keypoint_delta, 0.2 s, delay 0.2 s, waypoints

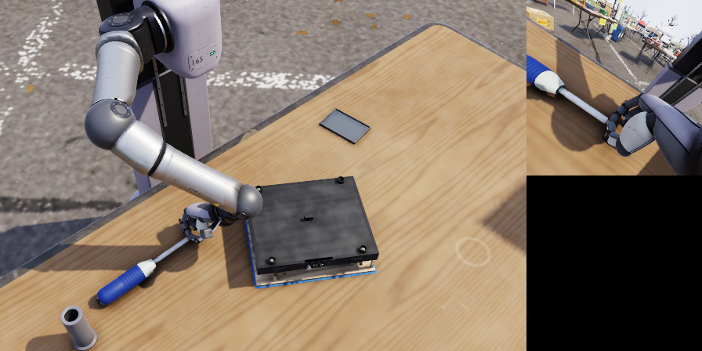R -150 1015 670, -28 92 -26, -67 0 74, 0, tips 15 33 90, 16 44 91, 6 37 56, -9 35 50. Base. Camera 1788, 1 77 64, 100 -1 0

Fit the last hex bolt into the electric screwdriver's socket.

R497501499503500502503500502t500503498i500497498m500500500r500499501 B500500500
